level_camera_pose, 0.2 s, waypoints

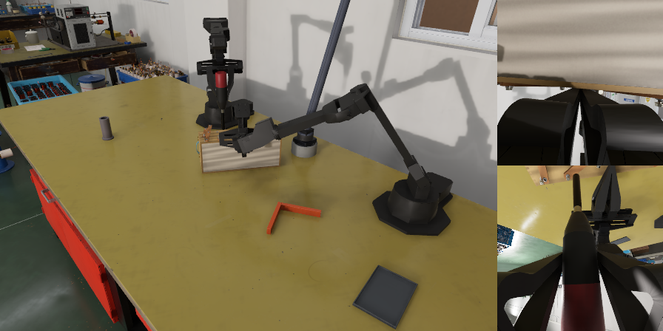R -83 374 1111, 10 67 -74, 99 -1 12, 35. L -22 529 1117, -8 31 95, -100 1 -9, 0. Camera 664, 0 50 86, 100 -1 0
R479594528510567426599499512035 L494632529492531595400501491000

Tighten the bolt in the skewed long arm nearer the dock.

R472593525505567426600499506025
